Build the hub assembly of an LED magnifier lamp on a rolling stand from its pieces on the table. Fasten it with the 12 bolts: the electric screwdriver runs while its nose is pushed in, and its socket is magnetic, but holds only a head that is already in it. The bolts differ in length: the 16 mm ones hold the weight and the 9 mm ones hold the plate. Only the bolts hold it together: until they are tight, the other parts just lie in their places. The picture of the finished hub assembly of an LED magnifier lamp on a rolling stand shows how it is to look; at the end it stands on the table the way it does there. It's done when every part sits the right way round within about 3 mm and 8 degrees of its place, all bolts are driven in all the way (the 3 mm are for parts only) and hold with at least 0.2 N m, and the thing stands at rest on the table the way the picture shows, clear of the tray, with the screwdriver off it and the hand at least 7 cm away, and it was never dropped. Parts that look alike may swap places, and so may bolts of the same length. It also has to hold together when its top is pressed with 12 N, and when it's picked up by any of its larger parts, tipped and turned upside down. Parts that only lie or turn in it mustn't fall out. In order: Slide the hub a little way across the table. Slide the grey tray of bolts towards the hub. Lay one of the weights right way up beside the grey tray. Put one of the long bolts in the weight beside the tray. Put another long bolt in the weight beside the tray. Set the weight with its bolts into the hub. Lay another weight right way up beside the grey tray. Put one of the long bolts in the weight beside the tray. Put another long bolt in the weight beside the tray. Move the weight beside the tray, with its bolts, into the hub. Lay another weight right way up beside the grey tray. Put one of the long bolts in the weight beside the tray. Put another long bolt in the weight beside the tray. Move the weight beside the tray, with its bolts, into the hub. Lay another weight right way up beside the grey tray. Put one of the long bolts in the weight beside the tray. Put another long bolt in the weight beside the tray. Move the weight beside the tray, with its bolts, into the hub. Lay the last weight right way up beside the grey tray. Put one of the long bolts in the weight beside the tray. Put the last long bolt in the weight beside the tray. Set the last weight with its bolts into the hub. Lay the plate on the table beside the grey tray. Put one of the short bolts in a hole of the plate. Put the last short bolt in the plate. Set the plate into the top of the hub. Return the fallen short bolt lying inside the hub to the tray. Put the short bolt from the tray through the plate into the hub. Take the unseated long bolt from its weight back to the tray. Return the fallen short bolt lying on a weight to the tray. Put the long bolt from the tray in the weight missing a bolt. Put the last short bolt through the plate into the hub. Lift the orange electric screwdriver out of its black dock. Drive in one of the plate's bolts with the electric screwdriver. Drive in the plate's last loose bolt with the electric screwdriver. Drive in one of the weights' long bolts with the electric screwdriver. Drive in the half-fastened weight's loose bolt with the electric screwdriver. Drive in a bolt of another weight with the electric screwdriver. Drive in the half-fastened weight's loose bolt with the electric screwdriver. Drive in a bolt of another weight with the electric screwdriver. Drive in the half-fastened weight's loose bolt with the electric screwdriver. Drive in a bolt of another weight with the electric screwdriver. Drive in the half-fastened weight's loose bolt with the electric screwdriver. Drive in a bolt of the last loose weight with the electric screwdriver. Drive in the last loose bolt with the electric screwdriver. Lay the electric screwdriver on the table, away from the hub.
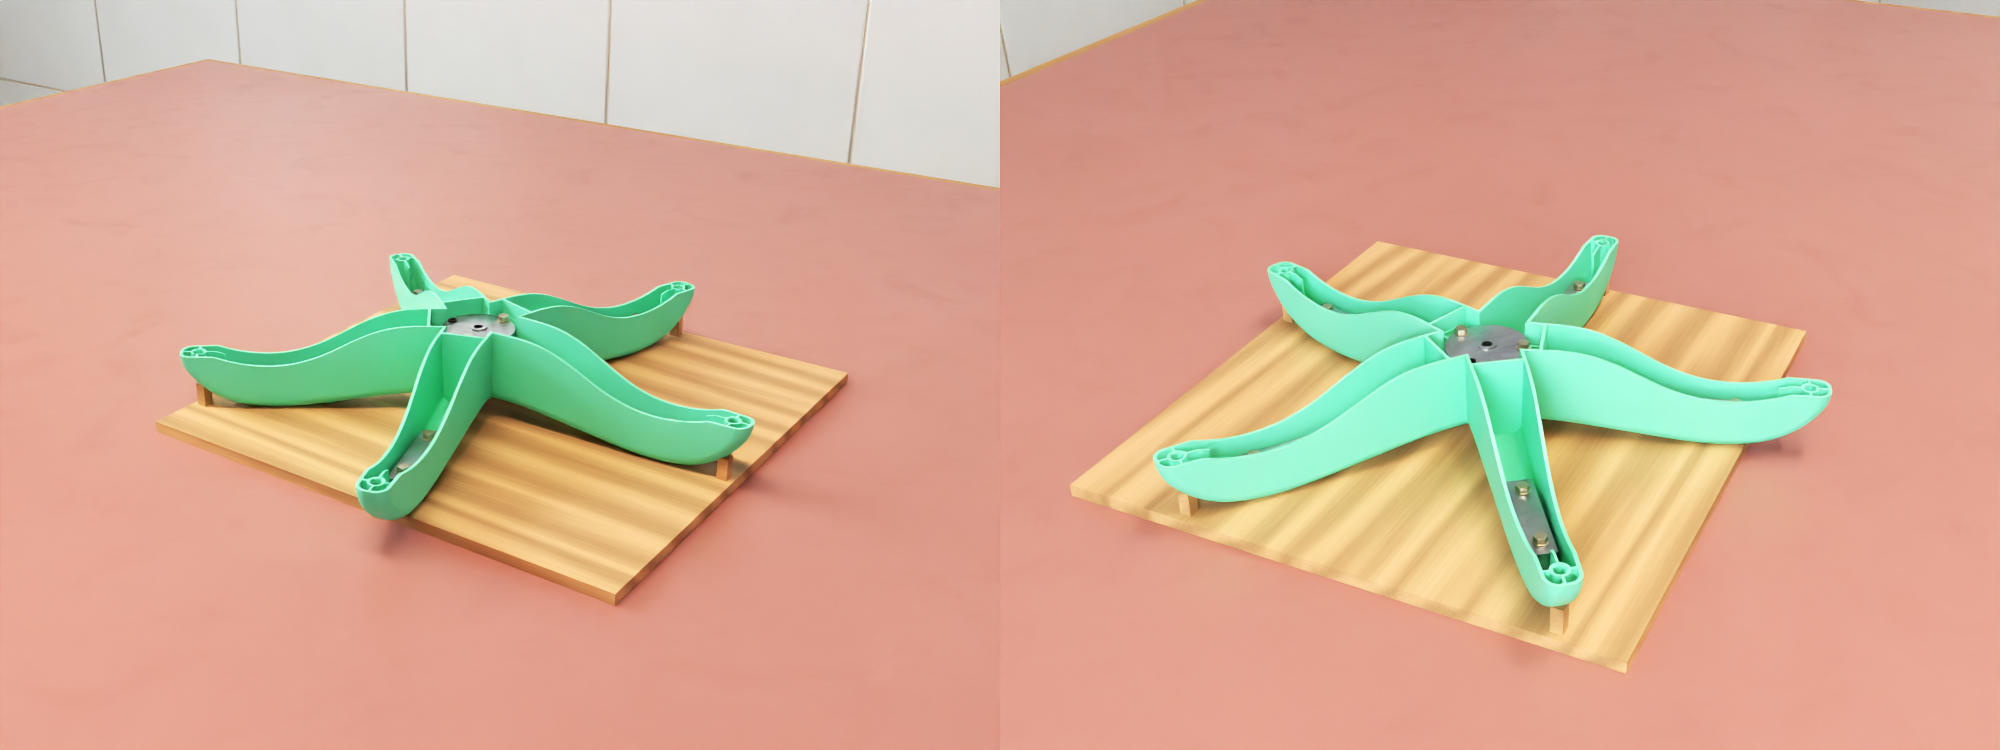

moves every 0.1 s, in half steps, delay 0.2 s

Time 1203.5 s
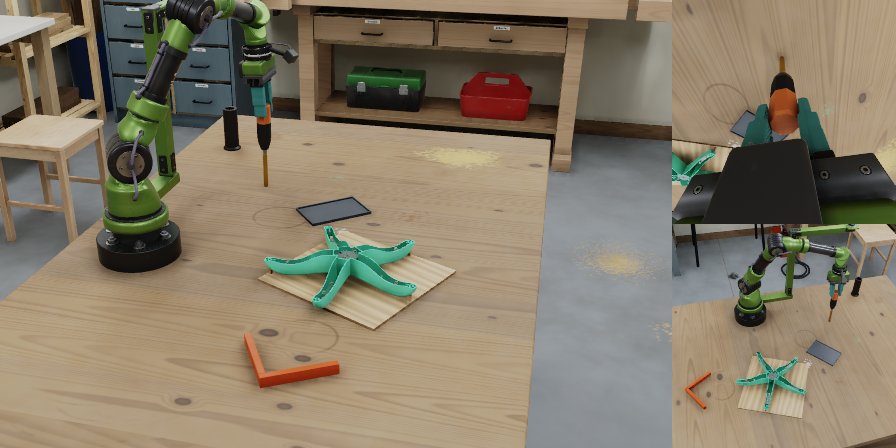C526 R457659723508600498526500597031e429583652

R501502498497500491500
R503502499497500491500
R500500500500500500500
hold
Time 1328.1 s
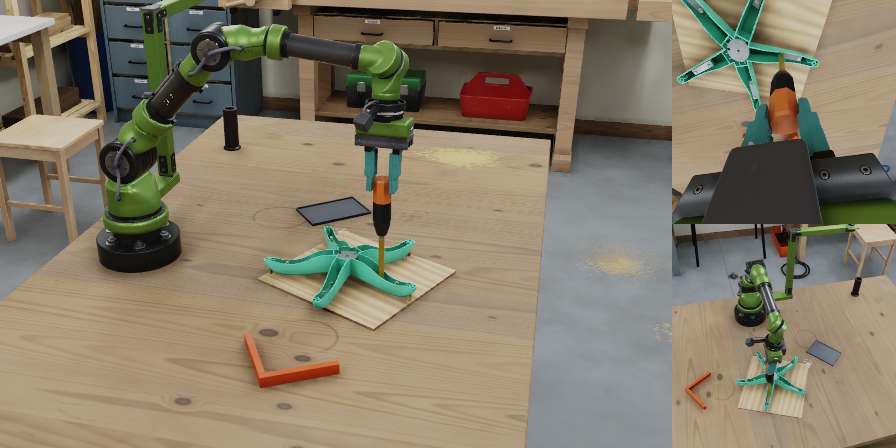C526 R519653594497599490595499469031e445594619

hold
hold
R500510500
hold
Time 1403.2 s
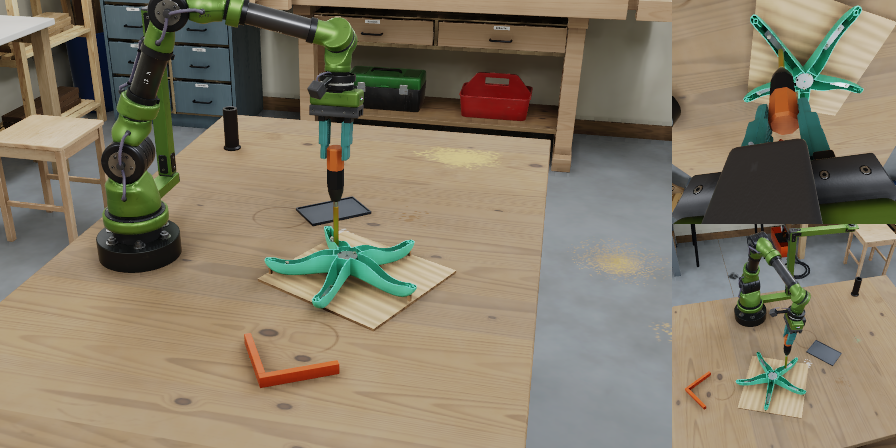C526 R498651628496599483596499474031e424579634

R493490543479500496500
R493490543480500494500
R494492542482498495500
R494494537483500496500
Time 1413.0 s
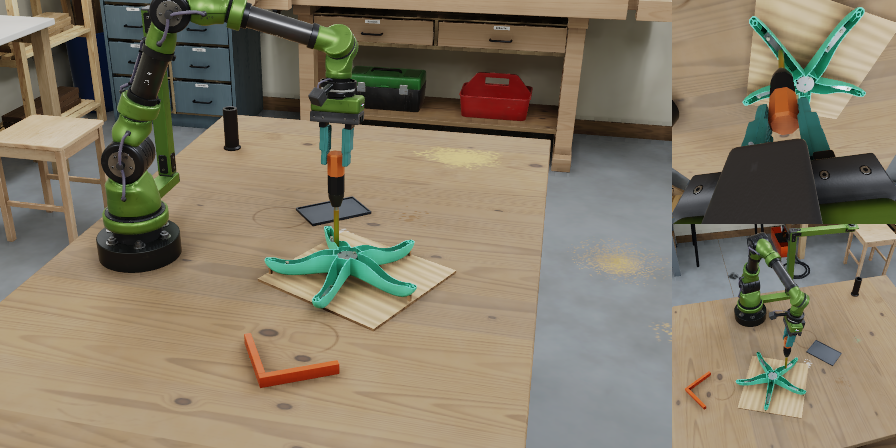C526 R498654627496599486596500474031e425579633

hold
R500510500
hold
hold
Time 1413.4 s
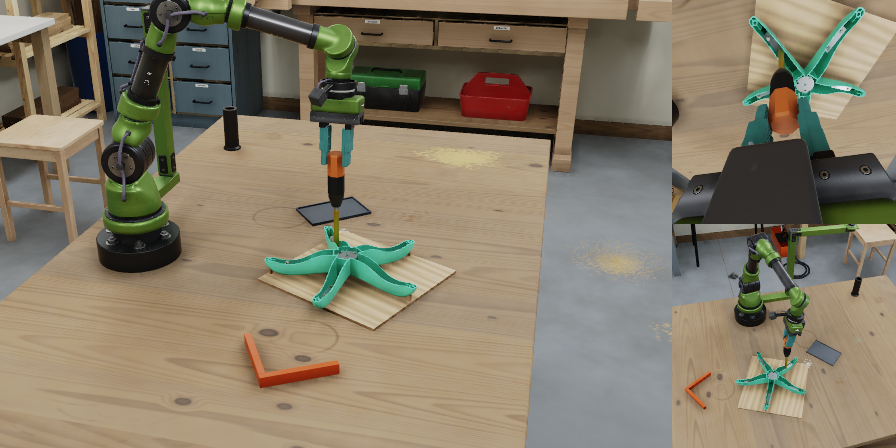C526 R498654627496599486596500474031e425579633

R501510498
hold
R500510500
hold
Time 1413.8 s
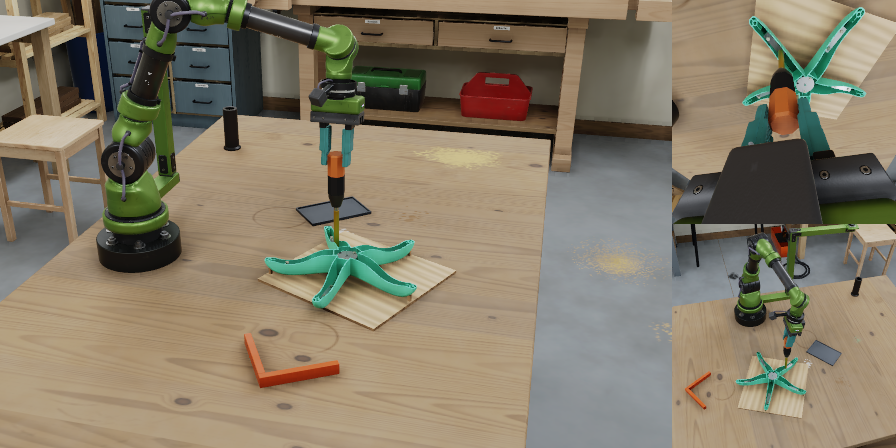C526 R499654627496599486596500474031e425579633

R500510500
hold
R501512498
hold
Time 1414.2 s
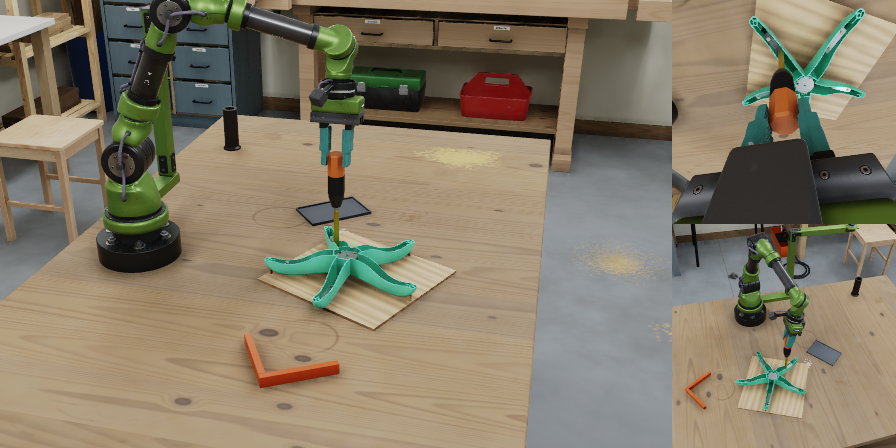C526 R499654627496599486597500475031e425579633

R500514500
hold
hold
hold
hold
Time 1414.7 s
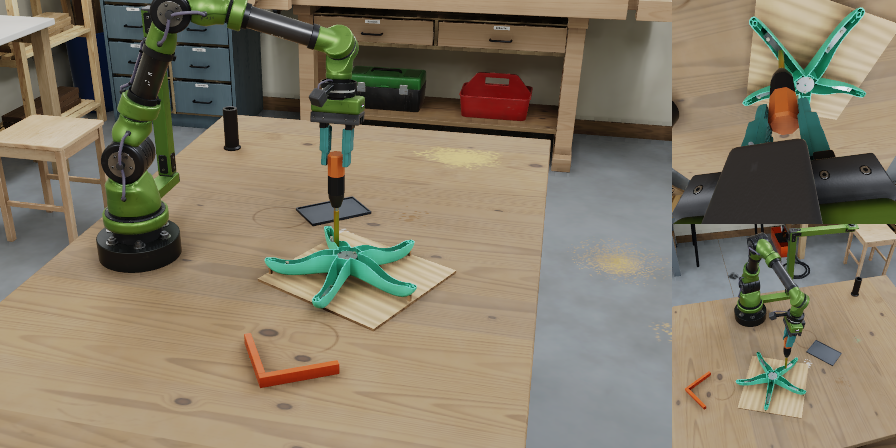C526 R499654627496599486596500474031e425580633

hold
R498510499
R498502499
R500496500
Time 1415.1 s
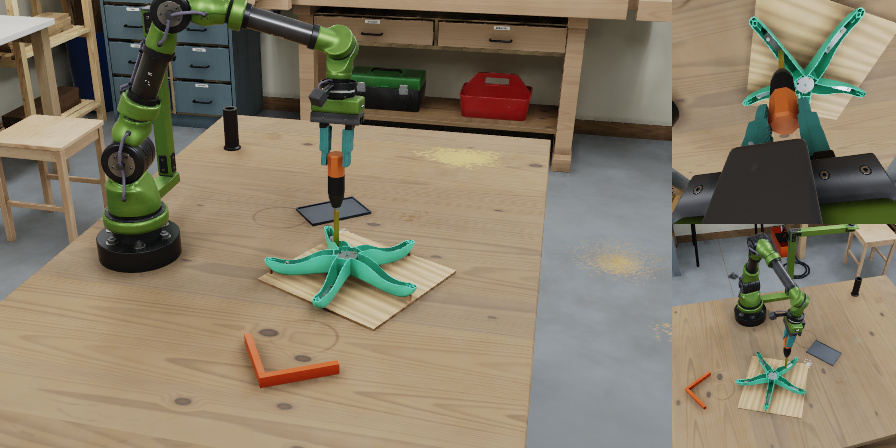C526 R499654627496599486596500474031e425579633

R500496500
R498500506496500499500
R496500517488500497500
R493502529482500495500
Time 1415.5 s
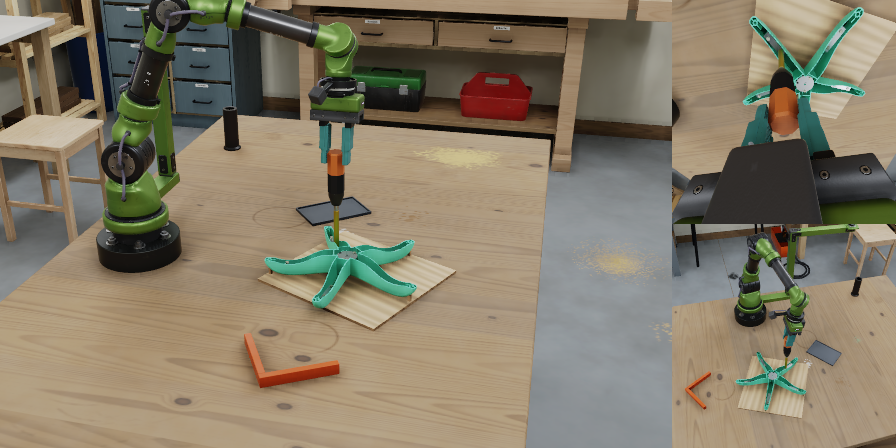C526 R498653627496599486596500474031e424579633

R491504535477500494500
R491506539474500495500
R491508539473500494500
R491510539473500494500
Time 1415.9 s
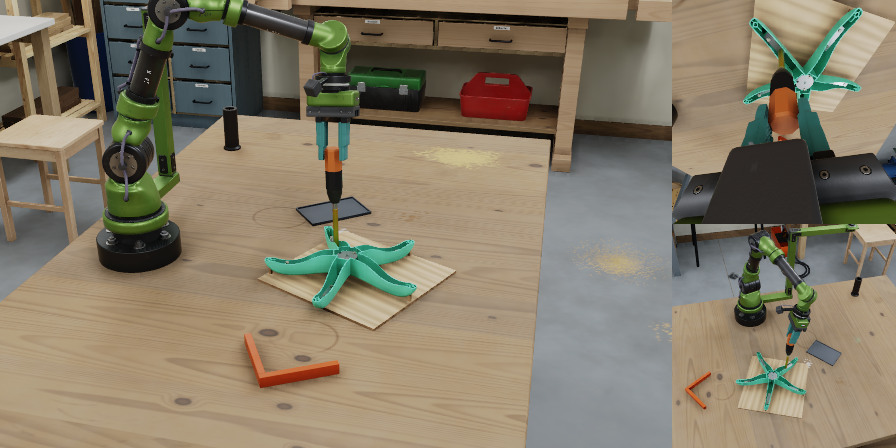C526 R497654634500596471596492474031e422579638

R491512539474500492500
R492514538476500493500
R494516534477500494500
R496512524484500494500
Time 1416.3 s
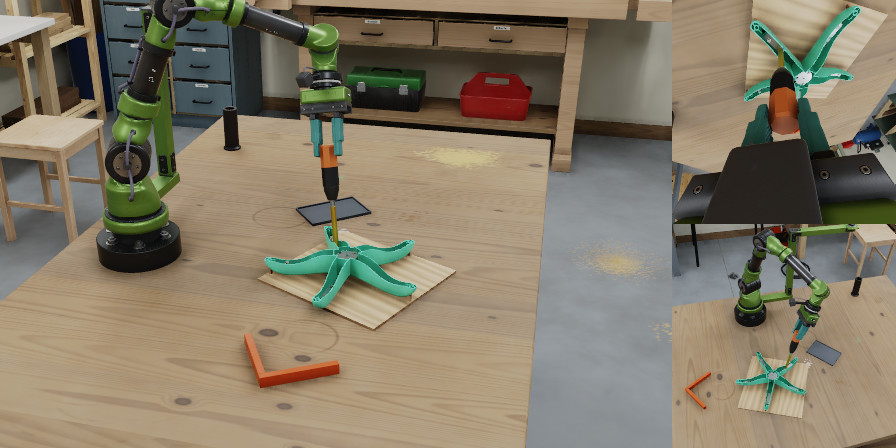C526 R495655642504589454596483477031e423579642

R497506512492500497500
R499498504
R499492504
R499490504
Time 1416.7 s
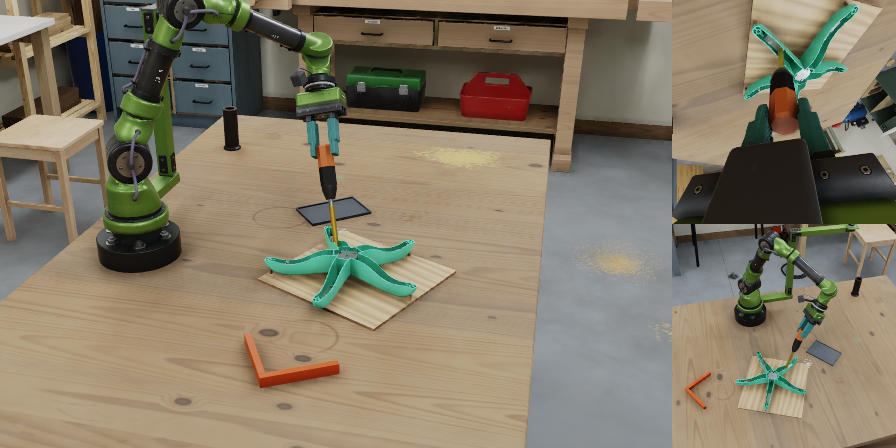C526 R493658648507582443595477479031e426581646

hold
hold
hold
hold
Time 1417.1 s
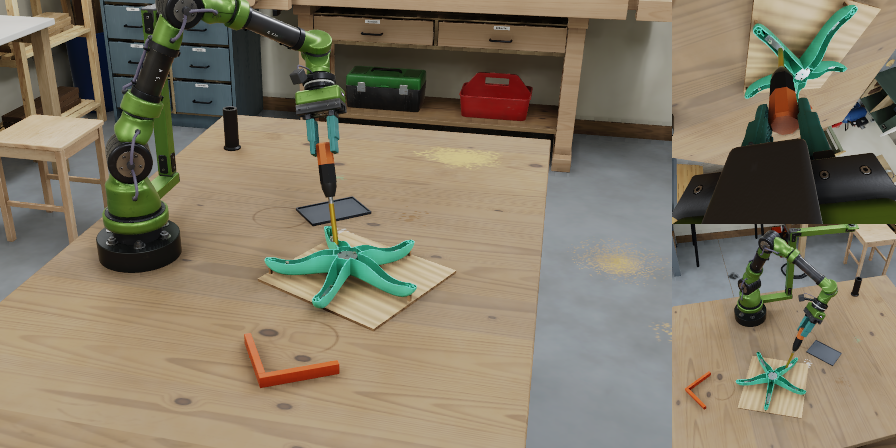C526 R493656648507582443595478479031e426581646

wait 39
R500484500
R502460501
R500454507509500501500
R500466514521498504500
R502478516524498507500
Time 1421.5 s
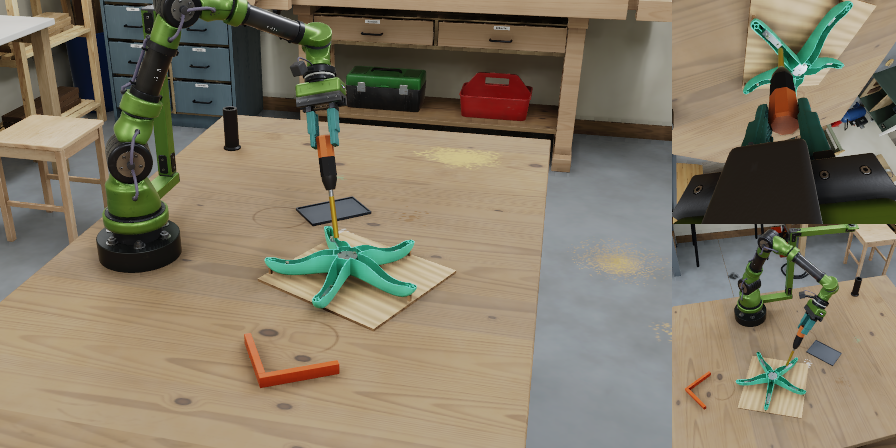C526 R493651648507583444595478479031e425580646

R502486516520498506500
R501492510512498503500
hold
hold
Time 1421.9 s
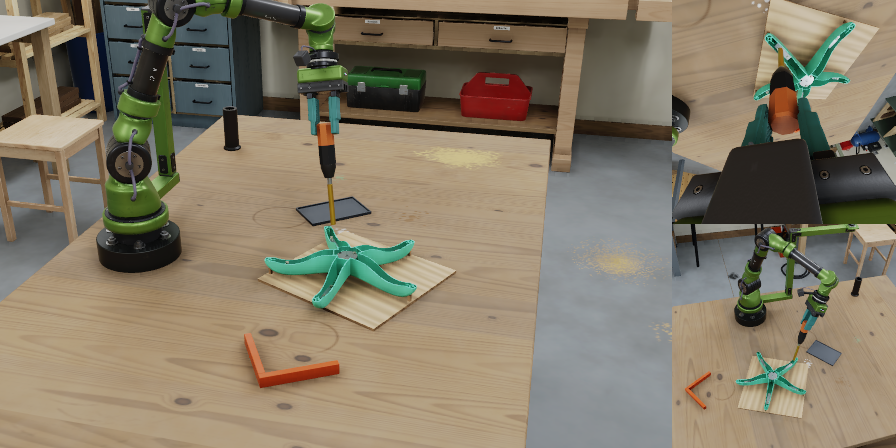C526 R493647652503591458596486477031e423579643

R500500500500500500500
hold
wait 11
R499504494
R497514483498502499500
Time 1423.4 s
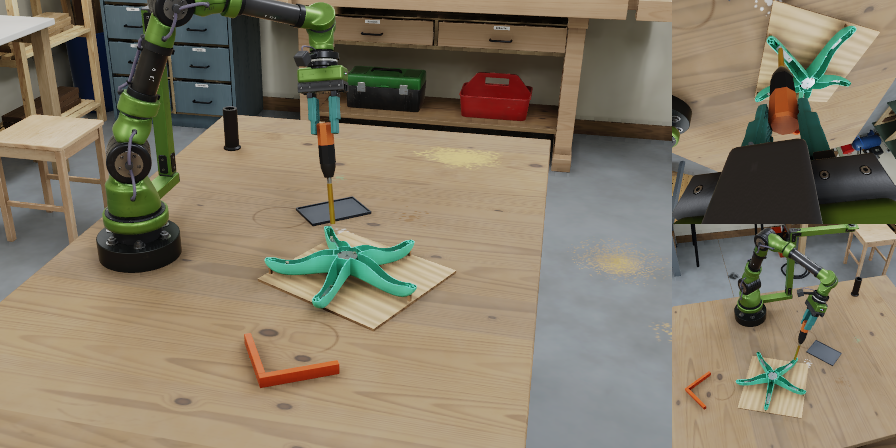C526 R493647652503591460597487477031e422579643

R496520481
R498518489
R499514497
R501510498
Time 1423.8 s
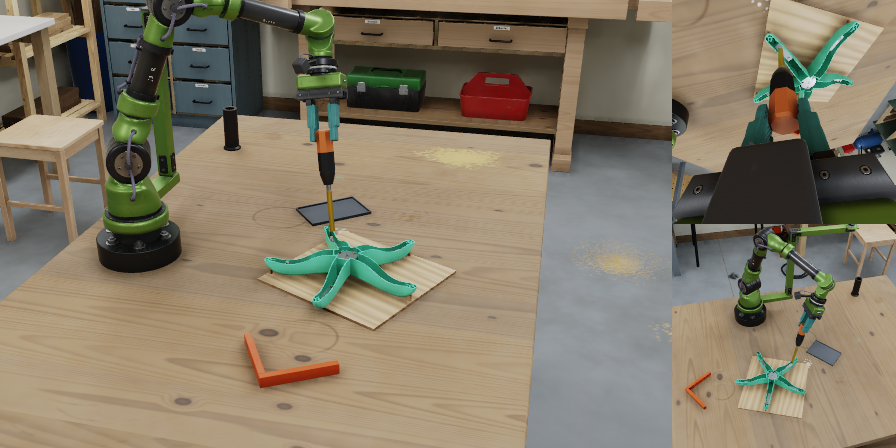C526 R493651649503591459596486477031e422579642

R499506497
R501502496
hold
R501502496
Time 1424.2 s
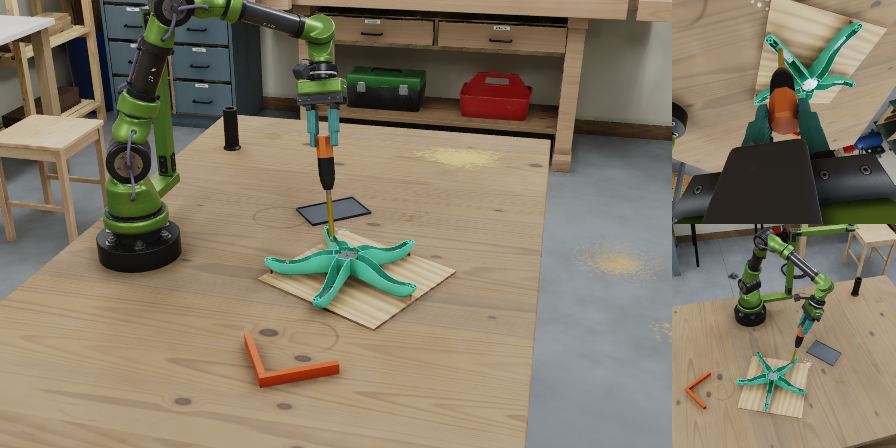C526 R493653648503591459596486477031e422579642

R503500488506500502500
R508496474514500504500
R509494465521500504500
R507496464521500504500
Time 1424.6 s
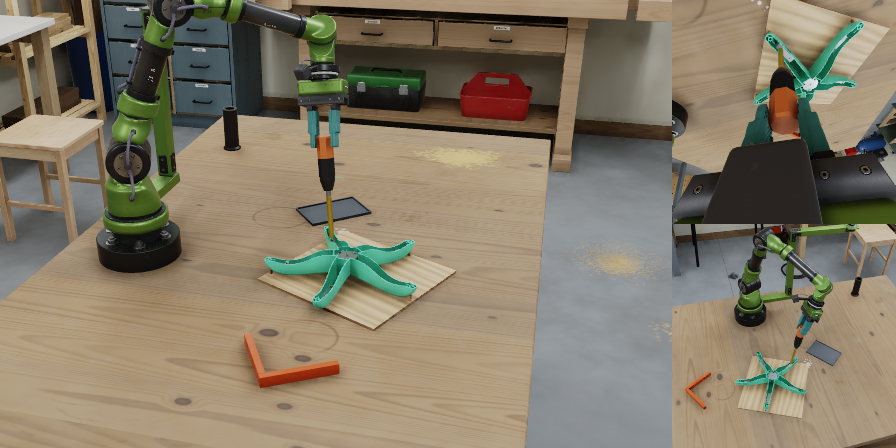C526 R493652646501593462596489476031e422579642

R509498465521500504500
R509500465521500504500
R508502467519500503500
R507502476515500503500
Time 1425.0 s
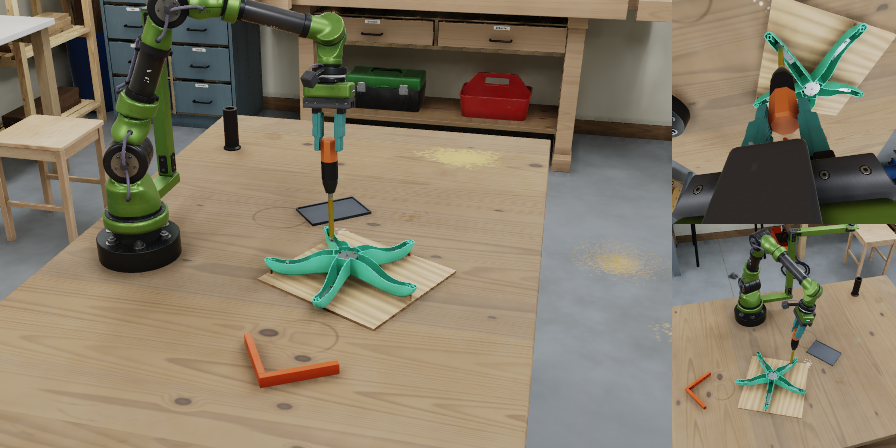C526 R495651638497598478597497475031e422578637

hold
R499500504498500499500
R499500509495498497500
R501500506497500498500
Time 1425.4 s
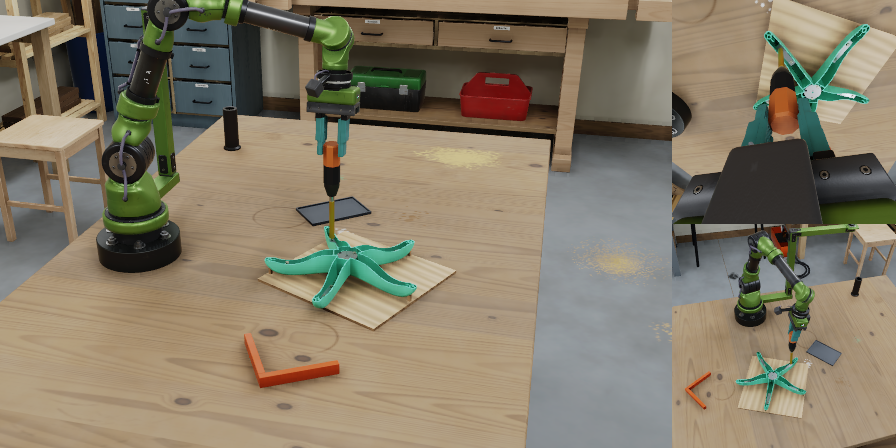C526 R496652635496599486597501475031e423579635

R502500501
hold
R500500500
hold
hold
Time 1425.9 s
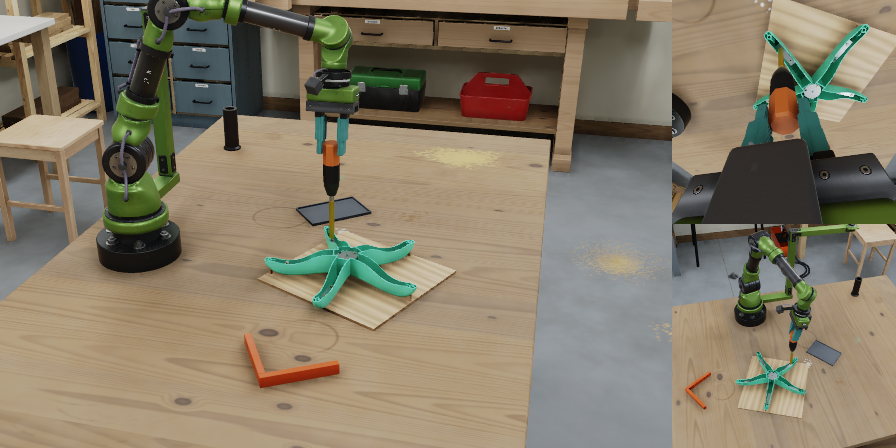C526 R496652635496599485597500475031e423579635

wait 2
R500504500
R500506500
R502508501
R502510501
R500510500
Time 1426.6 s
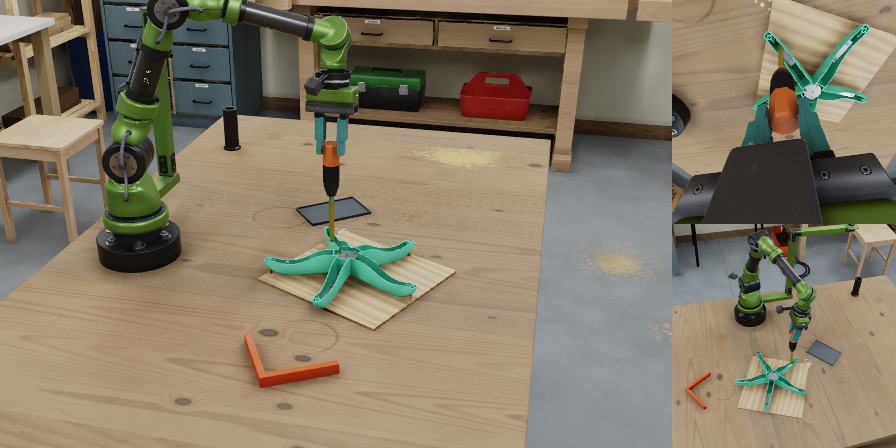C526 R496652636496599485597500475031e423579635

R501510498
R501510498
hold
hold
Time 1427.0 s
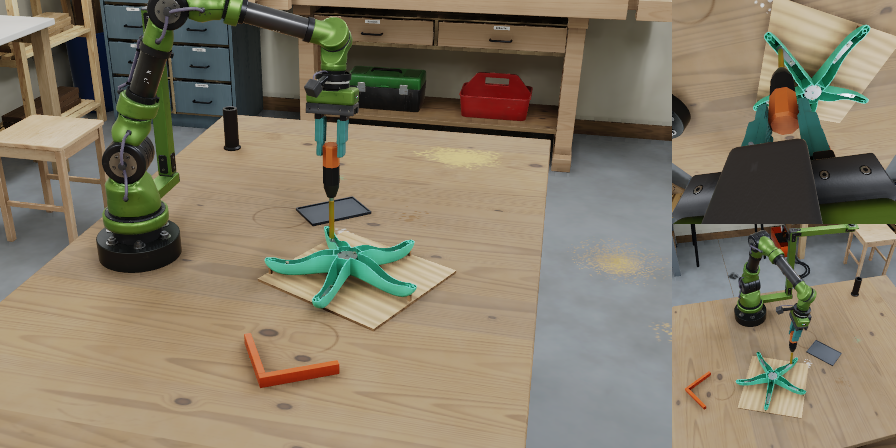C526 R496653636496599485597500475031e423579635

hold
hold
hold
R500510500
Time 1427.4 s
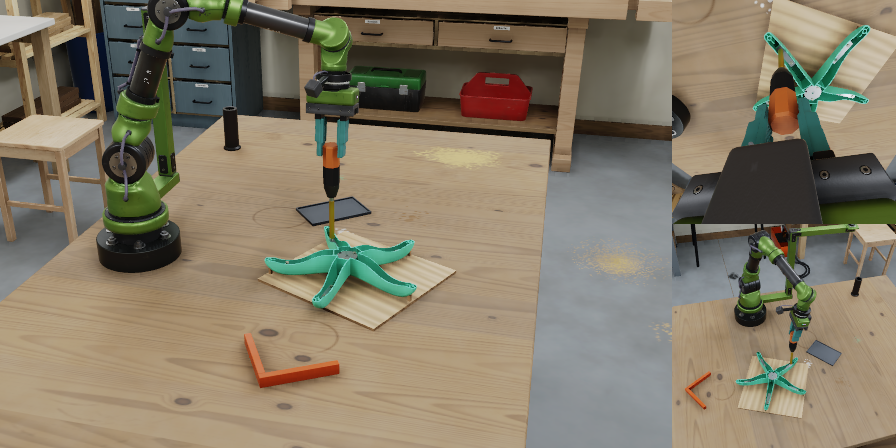C526 R496653636496599485597500475031e423579635

hold
hold
hold
hold
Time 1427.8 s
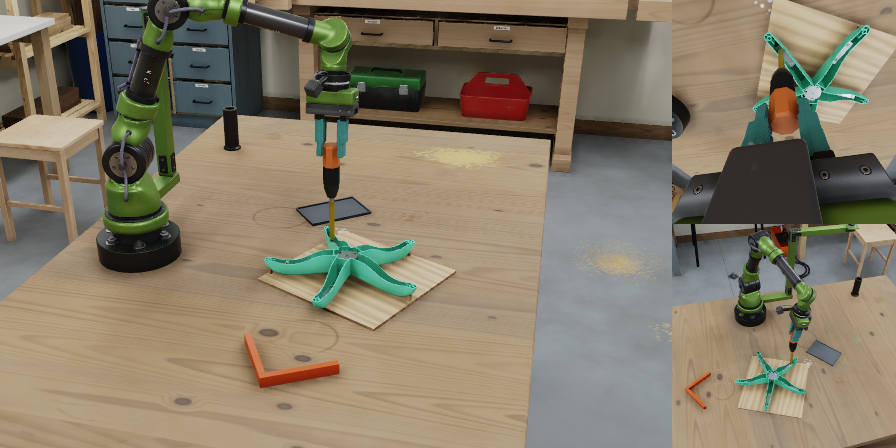C526 R496653636496599485597500475031e423579635

R501510498
hold
hold
hold
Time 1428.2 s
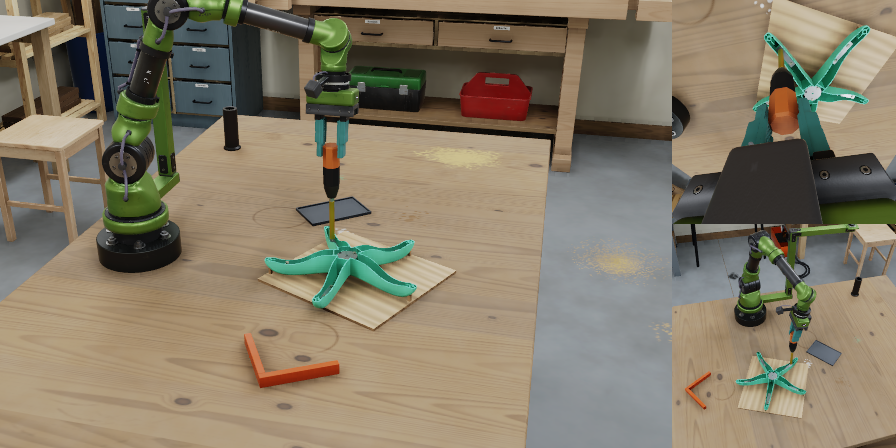C526 R496653636496599485597500475031e423579635

hold
hold
R500510500
hold
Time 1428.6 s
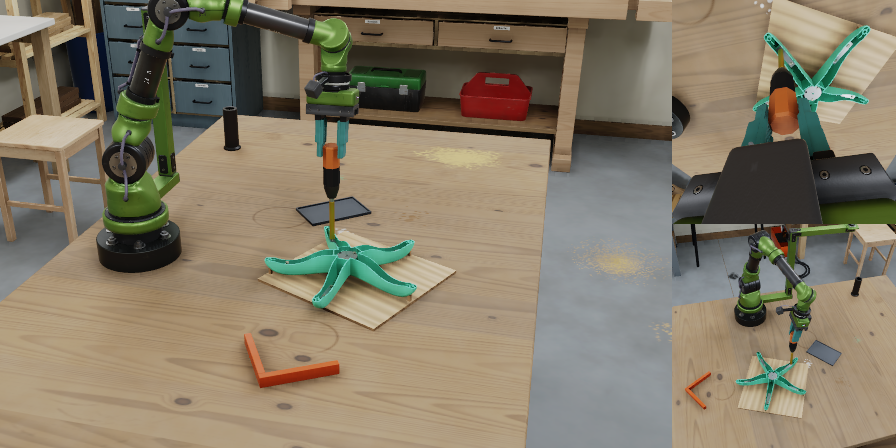C526 R496653636496599485597500475031e423579635

hold
hold
hold
hold
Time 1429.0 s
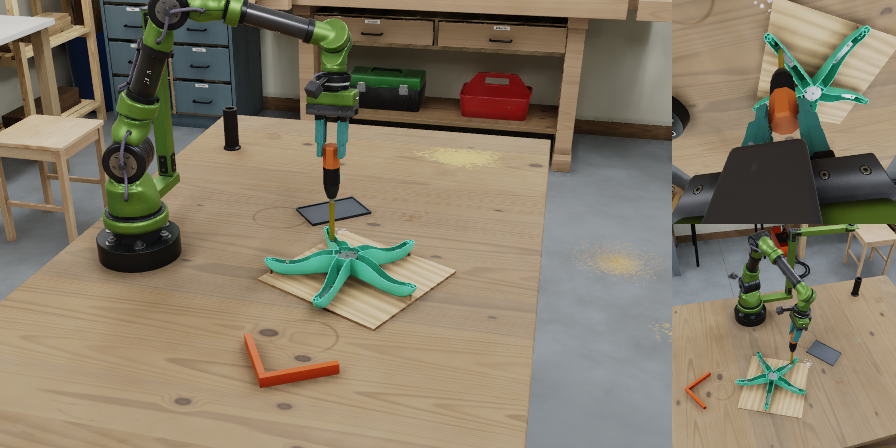C526 R496653636496599485597500475031e423579635

R501510498
hold
hold
hold
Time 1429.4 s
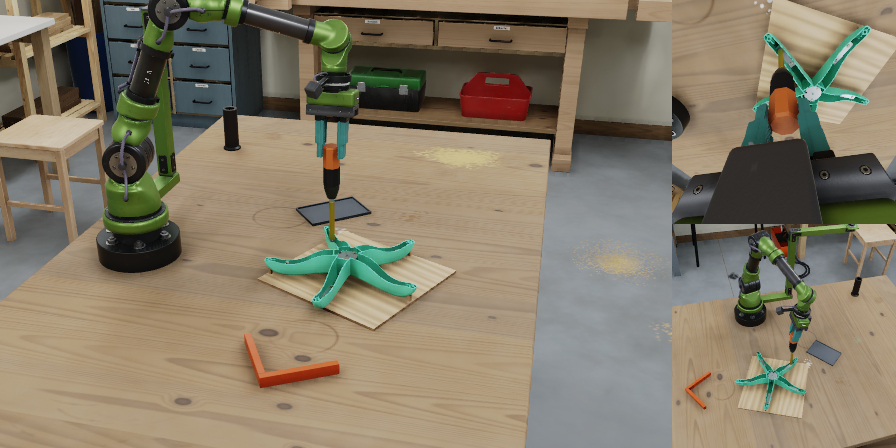C526 R496653636496599485597500475031e423579635

R500510500
hold
hold
hold
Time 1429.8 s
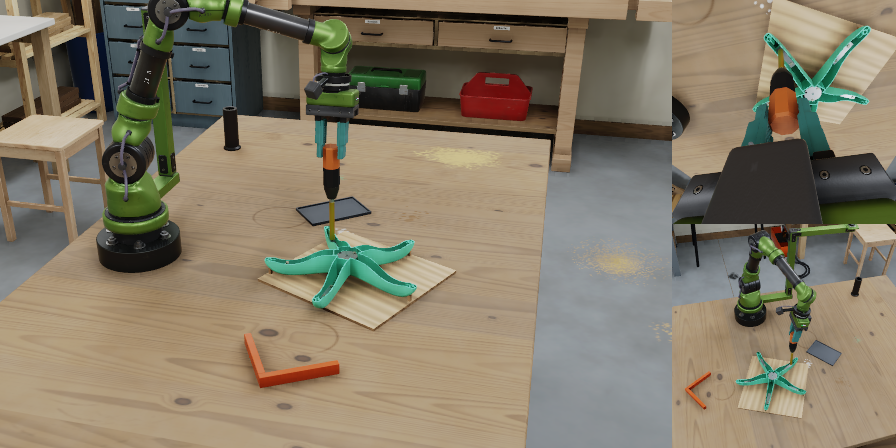C526 R496653636496599485597500475031e423579635

R501510498
hold
hold
hold
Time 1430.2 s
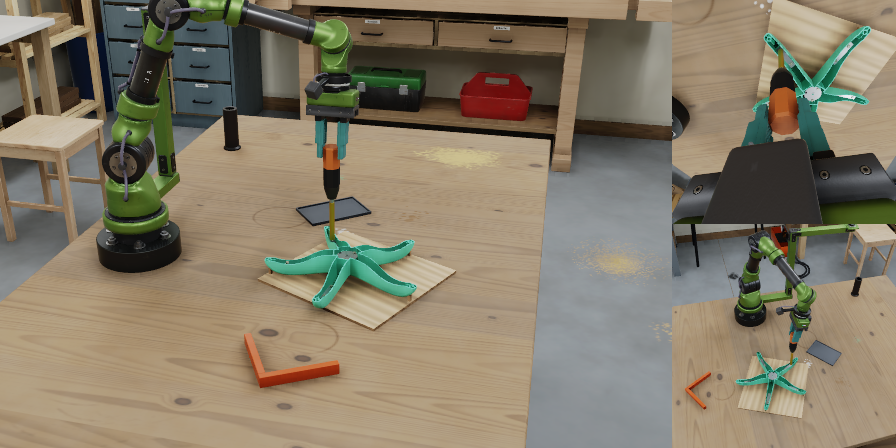C526 R496654636496599485597500475031e423579635

R500510500
hold
hold
R499510497
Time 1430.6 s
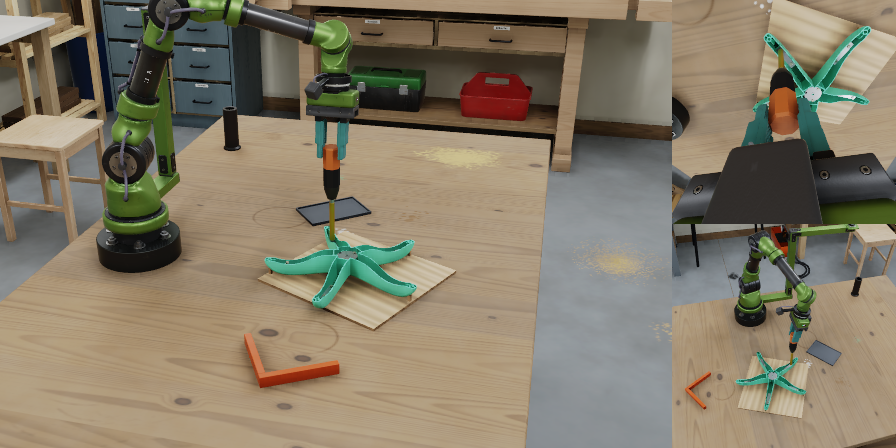C526 R496654636496599485597500475031e423579635

hold
hold
R500510500
hold
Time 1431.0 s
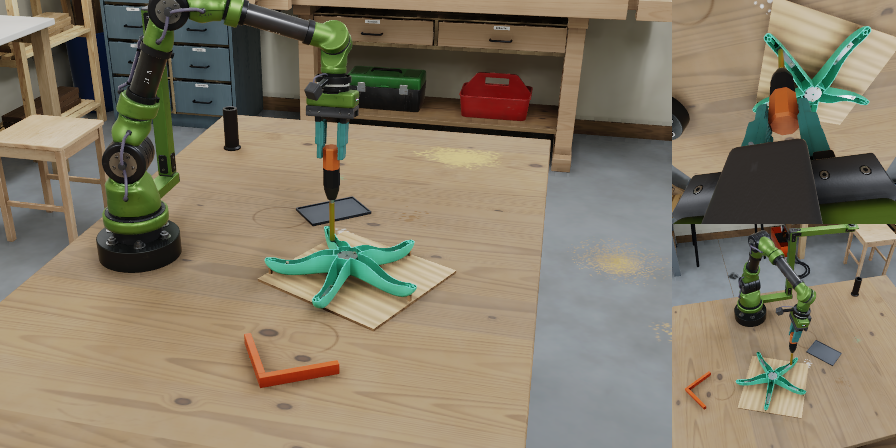C526 R496654636496599485597500475031e423579635

hold
hold
R501510498
hold
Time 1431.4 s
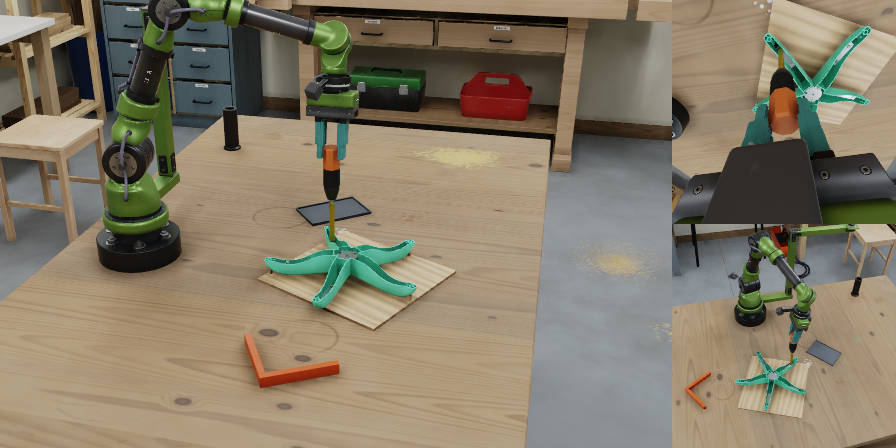C526 R496654636496599485597500475031e423579635

hold
R498510499
hold
R500512500
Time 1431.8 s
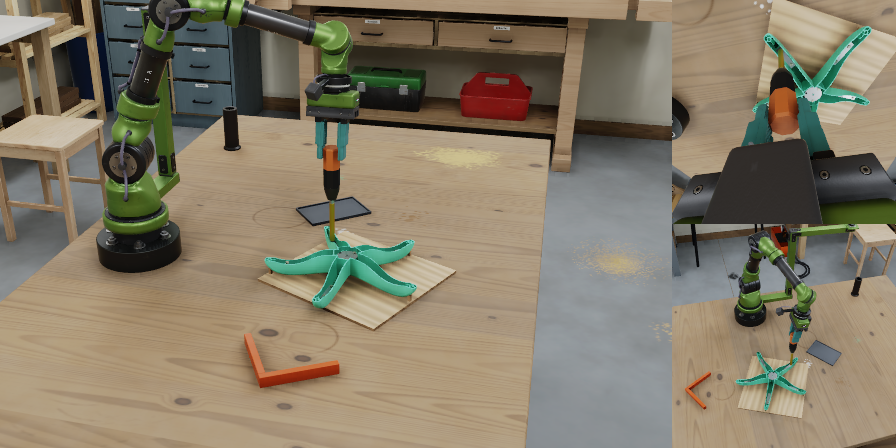C526 R496654636496599485597500475031e423579635

hold
hold
hold
hold
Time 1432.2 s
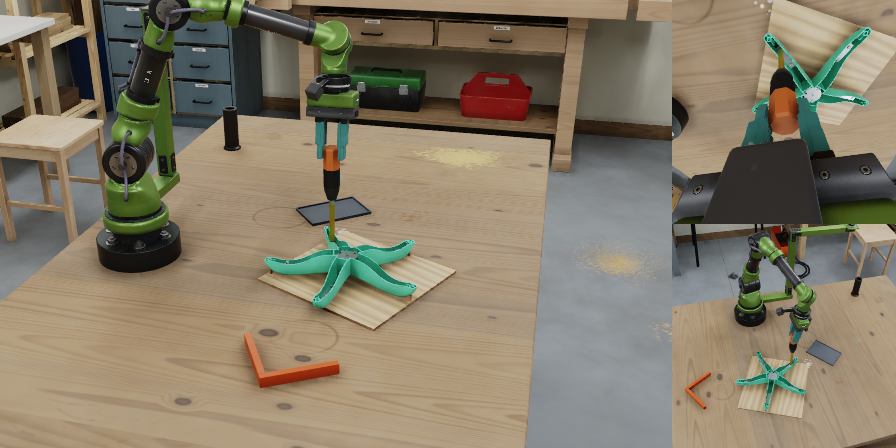C526 R496654636496599485597500475031e423579635

hold
Re504502491
hold
R498504499
